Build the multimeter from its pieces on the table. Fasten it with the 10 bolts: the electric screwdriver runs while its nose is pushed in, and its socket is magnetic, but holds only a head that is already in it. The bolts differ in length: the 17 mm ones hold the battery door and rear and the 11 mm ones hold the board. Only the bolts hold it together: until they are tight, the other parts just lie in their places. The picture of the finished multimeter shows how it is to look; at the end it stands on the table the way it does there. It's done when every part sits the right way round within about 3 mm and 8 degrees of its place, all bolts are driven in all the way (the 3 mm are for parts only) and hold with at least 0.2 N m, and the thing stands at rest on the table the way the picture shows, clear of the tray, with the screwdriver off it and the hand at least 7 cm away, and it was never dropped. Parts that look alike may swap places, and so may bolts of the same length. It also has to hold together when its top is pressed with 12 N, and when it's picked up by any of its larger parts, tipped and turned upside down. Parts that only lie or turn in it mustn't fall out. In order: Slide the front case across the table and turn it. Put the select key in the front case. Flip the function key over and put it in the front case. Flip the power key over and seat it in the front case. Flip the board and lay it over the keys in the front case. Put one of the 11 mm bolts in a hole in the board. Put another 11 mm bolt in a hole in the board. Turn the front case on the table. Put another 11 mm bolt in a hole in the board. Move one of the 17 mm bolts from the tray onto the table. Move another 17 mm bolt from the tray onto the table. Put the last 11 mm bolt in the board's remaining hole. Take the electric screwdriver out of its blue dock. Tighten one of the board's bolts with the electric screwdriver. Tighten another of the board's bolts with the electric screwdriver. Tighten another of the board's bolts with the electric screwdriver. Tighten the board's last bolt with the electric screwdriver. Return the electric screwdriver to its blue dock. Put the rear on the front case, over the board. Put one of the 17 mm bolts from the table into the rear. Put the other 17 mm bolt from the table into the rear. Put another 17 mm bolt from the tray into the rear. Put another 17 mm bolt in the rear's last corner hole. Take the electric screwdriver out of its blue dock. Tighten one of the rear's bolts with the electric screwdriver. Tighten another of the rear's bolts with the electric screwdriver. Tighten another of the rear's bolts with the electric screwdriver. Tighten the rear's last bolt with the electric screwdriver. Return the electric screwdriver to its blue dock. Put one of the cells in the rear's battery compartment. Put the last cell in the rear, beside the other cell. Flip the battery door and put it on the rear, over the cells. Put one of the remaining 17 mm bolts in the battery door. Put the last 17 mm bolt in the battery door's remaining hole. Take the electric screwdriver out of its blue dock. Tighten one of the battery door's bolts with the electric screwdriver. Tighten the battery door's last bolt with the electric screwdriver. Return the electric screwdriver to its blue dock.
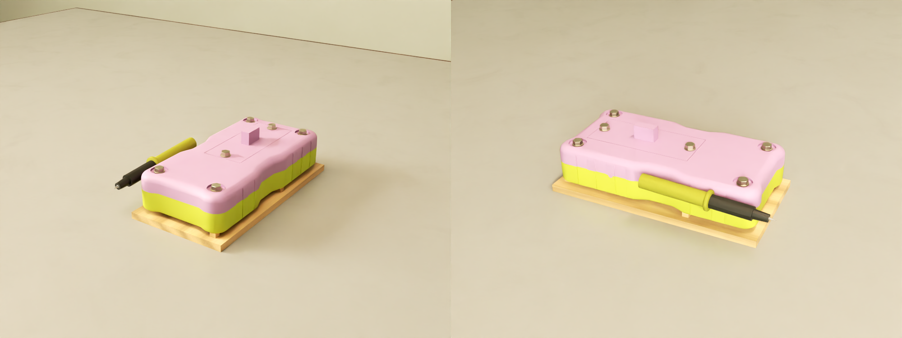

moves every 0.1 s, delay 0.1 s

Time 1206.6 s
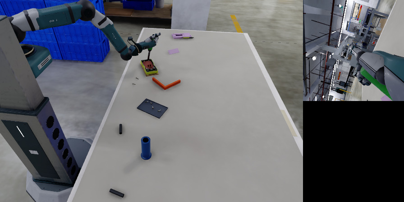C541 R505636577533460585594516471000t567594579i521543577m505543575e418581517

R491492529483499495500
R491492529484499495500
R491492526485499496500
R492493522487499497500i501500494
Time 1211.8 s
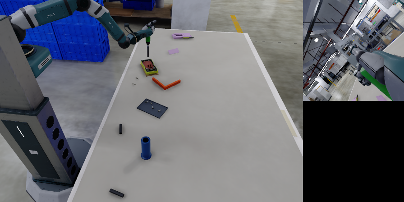C541 R500632596528489595596495471000t567594579i522543577m505542575e413573522

R498503471499503500500
R497504458500505500500
R497505452500506500500
R497506454499506500500
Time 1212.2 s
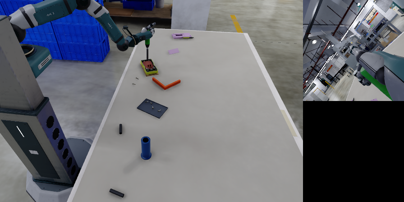C541 R499633587532489594595495468000t567594579i522543577m505542575e415569519

R497505461499505500500
R498503475500503500500
hold
hold
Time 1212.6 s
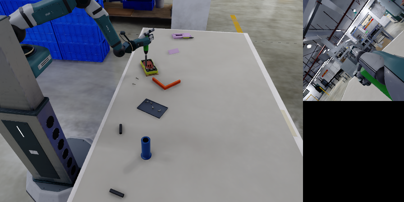C541 R498635569539489591592495460000t567594579i522543577m505542575e417566513

hold
hold
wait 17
R500501500
R499506500499500498500
